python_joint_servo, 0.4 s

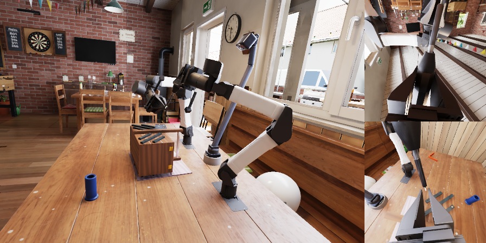R joints 28 11 77 72 30 97, 298 19 325, -25 85 -46, 88 40 25, 14. L joints 37 -39 112 6 59 -10, 250 54 437, 36 -92 16, 88 39 26, 34. Camera 474 923 483, -28 -93 -24, -96 27 7
right.servo_j([0.491, 0.190, 1.336, 1.248, 0.519, 1.700])
right.gripper.move(0.014)
left.servo_j([0.650, -0.678, 1.961, 0.099, 1.034, -0.173])
left.gripper.move(0.034)

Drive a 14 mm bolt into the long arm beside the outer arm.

right.servo_j([0.425, 0.288, 1.218, 1.281, 0.485, 1.507])
left.gripper.move(0.023)
